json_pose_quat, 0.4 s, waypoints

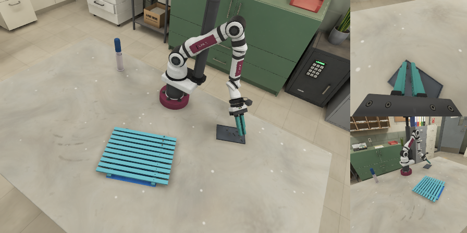R 35 424 51, 39 59 -71, 84 -55 0, 11. Camera 809 436 902, -59 -30 -75, -54 84 9
{"arm": {"position": [0.035, 0.424, 0.051], "rotation": [0.179, -0.813, -0.441, -0.335], "gripper": 0.011}}

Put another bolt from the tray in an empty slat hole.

{"arm": {"position": [0.037, 0.430, 0.016], "rotation": [0.186, -0.810, -0.445, -0.333]}}
